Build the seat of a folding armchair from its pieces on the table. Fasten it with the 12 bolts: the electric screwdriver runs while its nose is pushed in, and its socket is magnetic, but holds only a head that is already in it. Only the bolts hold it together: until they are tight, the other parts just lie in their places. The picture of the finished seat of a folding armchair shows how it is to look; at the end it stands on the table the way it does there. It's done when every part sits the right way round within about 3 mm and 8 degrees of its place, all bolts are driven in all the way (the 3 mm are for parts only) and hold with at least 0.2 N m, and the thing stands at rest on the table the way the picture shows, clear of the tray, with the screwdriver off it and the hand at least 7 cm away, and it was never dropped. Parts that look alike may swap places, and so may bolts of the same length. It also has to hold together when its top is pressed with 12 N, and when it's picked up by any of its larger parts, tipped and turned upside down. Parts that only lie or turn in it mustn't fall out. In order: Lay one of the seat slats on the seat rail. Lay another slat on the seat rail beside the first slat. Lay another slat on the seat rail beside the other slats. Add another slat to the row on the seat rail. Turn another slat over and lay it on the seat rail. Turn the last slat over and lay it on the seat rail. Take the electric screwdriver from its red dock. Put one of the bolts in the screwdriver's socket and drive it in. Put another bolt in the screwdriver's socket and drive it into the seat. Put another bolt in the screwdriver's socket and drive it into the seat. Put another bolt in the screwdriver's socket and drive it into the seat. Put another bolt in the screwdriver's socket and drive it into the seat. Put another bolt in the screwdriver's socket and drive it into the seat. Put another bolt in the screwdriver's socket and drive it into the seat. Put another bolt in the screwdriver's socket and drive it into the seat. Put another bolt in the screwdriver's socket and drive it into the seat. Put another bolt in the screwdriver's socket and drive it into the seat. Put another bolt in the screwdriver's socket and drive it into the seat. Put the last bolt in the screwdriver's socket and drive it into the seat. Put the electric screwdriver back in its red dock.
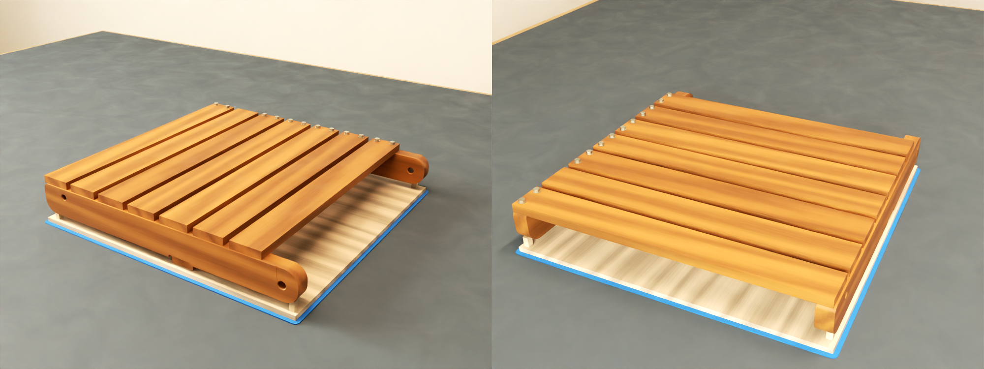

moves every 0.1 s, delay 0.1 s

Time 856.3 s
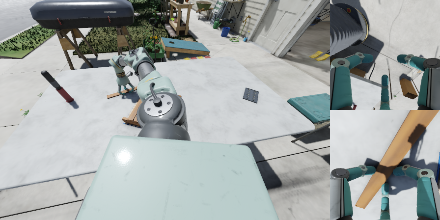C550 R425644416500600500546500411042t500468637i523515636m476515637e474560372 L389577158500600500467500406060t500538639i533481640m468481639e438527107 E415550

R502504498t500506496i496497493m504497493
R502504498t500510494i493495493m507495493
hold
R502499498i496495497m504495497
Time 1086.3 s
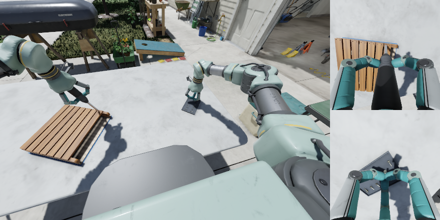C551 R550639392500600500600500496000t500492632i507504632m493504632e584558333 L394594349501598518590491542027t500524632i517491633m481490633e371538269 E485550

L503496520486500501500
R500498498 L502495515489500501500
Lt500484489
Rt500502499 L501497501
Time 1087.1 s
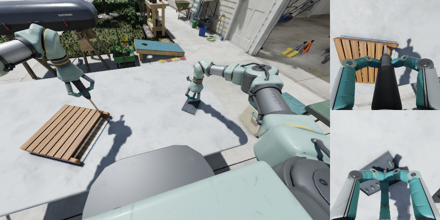C551 R550638392500600500600500496000t500492633i506504633m493504632e585558333 L395593357499600500591501542027t500524632i517491633m481490633e387534287 E485550

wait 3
L500499499
L500500499501500499500
L501501499501500498500
L501500499501499497500
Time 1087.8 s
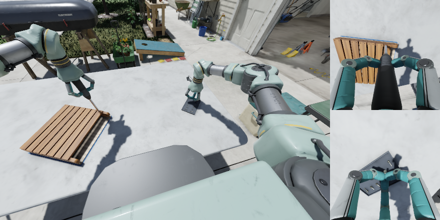C551 R550639392500600500600500496000t500492633i506504633m493504632e584558333 L395593357500600500591500542027t500524632i517491633m481490633e386534287 E485550

L501501499m516513487
L501501499
L501502498500500500500
L501498498
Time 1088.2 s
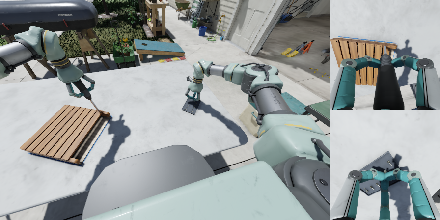C551 R550639392500600500600500496000t500492633i506504633m493504632e585558333 L395594357502600501590498543027t500524632i517491632m481490633e386535286 E485550

hold
L500497499
hold
hold
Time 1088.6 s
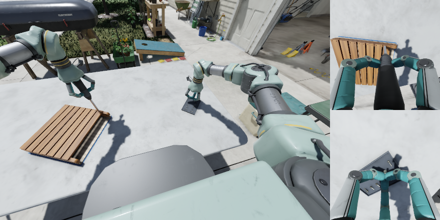C551 R550639392500600500600500496000t500492633i506504633m493504632e584558333 L395594357502600500590498543027t500524632i517491632m481491633e386535287 E485550

hold
Lm517512487
hold
Lt500484489
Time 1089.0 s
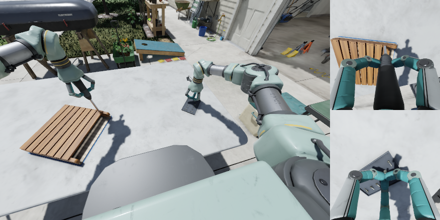C551 R550639392500600500600500496000t500492633i506504633m493504632e585558333 L395594357502600500590498543027t500524632i517491632m481490633e386535286 E485550

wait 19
L501500498t500492495i492506495m509507494
L501503498t500500501i499500500m501500500
L501506498t500501500i500500501m500500501
L500509498t500499500i499500500m501500500
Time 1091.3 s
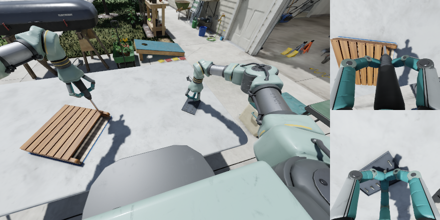C551 R550639392500600500600500496000t500492633i506504633m493504632e584558333 L395594357502600501590498543028t500525632i517491633m481490633e386535286 E485550

L499510498t500499499i499501500
L499511498
L499512498
L499514498t500497500i497501499m503501499
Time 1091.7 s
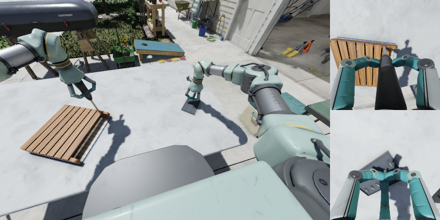C551 R550639392500600500600500496000t500492633i506504633m493504632e584558334 L395596358502600501590498543030t500526632i518491633m480490633e386536287 E485550

L498516498t500498500i498501499m502501499
L498518498t500501500i500501500m500501500
L498519498t500501500i501500500m500500501
L498520498
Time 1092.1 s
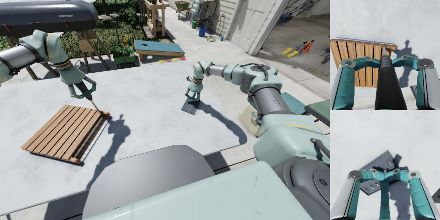C550 R550639392500600500600500496000t500492633i506504633m493504632e583559334 L395597359502600502590498543030t500526632i518490633m480489632e385537288 E485550

Lt500492497i491505495m509504495
L497520497t500485493i482510488m518509488
L497521497t500481489i477513481m524513481
hold
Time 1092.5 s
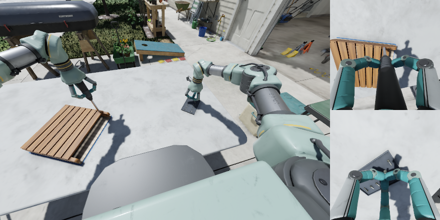C550 R549639393500600500600500496000t500492633i506504633m493504632e583559335 L395597359502600502590497543028t500524632i517491632m480489632e385537288 E485550

hold
hold
L498521497
hold
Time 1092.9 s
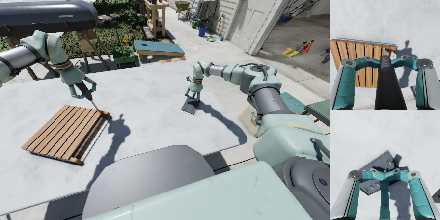C550 R549639393500600500600500496000t500492633i506504633m493504632e583559335 L395597359502600502590497543028t500524632i517490632m480489632e385538288 E485550

L498522496
hold
L497521496m523513482
L497521497
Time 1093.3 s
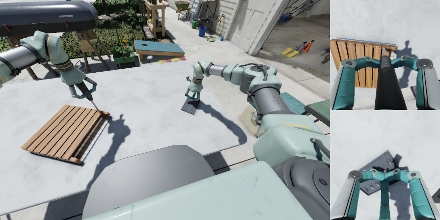C550 R549639393500600500600500496000t500492633i506504633m493504632e583559335 L395597359502600502590497543028t500523632i517490632m480489632e385538288 E485550

hold
L497522497
hold
hold
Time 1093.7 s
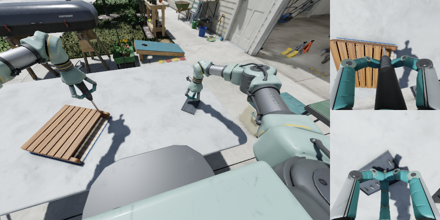C550 R549639393500600500600500496000t500492633i506504633m493504632e583559335 L395597359502600502590497543028t500524632i517490632m480489632e385538288 E485550

hold
hold
hold
hold
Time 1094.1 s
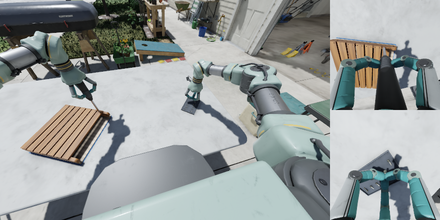C550 R549639393500600500600500496000t500492633i506504633m493504632e583559335 L395597359502600502590497543028t500524632i517490632m480489632e385538288 E485550

L498522496
hold
hold
hold
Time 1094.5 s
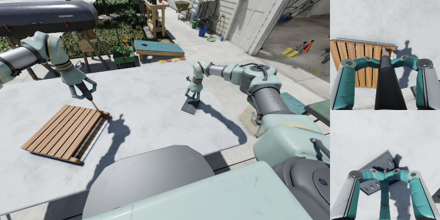C550 R549639393500600500600500496000t500492633i506504633m493504632e583559335 L395598359502600502590497543028t500523632i517490632m480489632e385538288 E485550

hold
hold
hold
hold
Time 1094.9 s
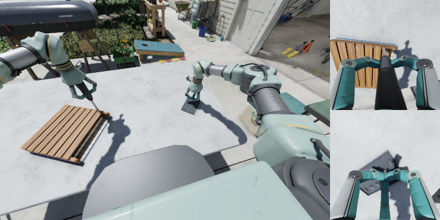C550 R549639393500600500600500496000t500492633i506504633m493504632e583559335 L395598359502600502590497543028t500523632i517490632m480489632e385538288 E485550

L497522497
hold
hold
hold
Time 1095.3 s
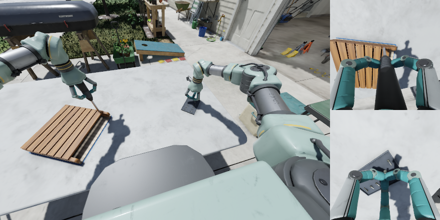C550 R549639393500600500600500496000t500492633i506504633m493504632e583559335 L395598359502600502590497543028t500524632i517490632m480489632e385538288 E485550

hold
hold
hold
hold
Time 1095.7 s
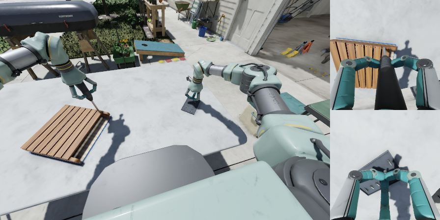C550 R549639393500600500600500496000t500492633i506504633m493504632e583559335 L395598359502600502590497543028t500524632i517490632m480489632e385538289 E485550

hold
L498522496
hold
hold
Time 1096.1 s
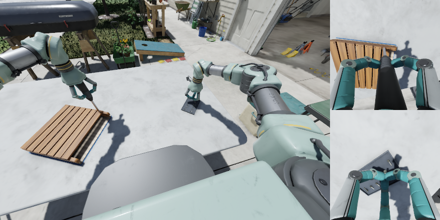C550 R549639393500600500600500496000t500492633i506504633m493504632e583559335 L395598359502600503590497544028t500524632i516490632m480489632e385538288 E485550

hold
hold
hold
hold
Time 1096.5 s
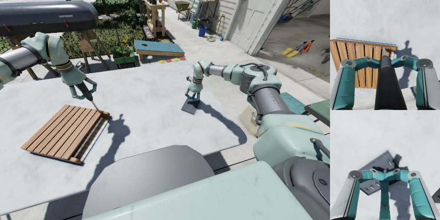C550 R549639393500600500600500496000t500492633i506504633m493504632e583559335 L395598359502600502590497543028t500524632i517490632m480489632e385538289 E485550

hold
Le504498503
hold
hold
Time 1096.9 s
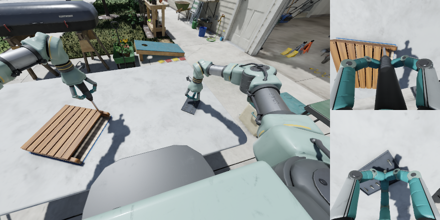C550 R549639393500600500600500496000t500492633i506504633m493504632e583559335 L395598359502600502590497543028t500524632i517490632m480489632e386537289 E485550

hold
hold
hold
hold
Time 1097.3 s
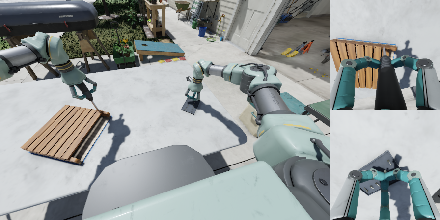C550 R549638393500600500600500496000t500492633i506504633m493504632e582559335 L395598359502600502590497543028t500524632i517490632m480489632e386535289 E485550

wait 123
R499496500 L498518496t500490495i487508491m514508491
R499489499 L498510496t500499500i498501500m502501500
R495483496500498502500 L498503496t500501500i501500500m499500500
R486480490501494508500 L498498496
